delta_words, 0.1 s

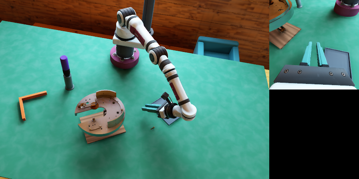R 128 998 704, -66 58 48, 64 11 76, 16. Camera 1042, 6 77 63, 100 -7 0

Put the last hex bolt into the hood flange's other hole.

R right 5 down 1 near 11 tipaway 1 ccw 10 tipleft 1
